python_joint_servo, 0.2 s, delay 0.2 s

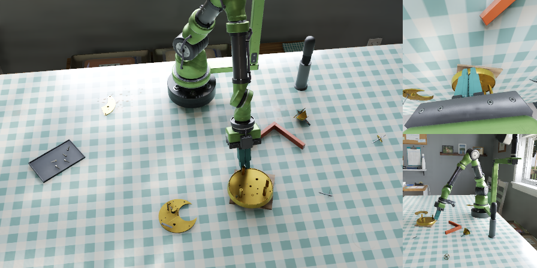R joints -49 23 -30 130 28 12 -15, 366 123 797, 36 4 -93, -9 100 0, 6. Camera 1229 -98 1974, -64 7 -76, 11 99 0
arm.servo_j([-0.856, 0.403, -0.525, 2.275, 0.487, 0.207, -0.258])
arm.gripper.move(0.006)

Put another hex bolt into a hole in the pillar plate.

arm.servo_j([-0.841, 0.409, -0.509, 2.276, 0.495, 0.197, -0.262])
arm.gripper.move(0.000)
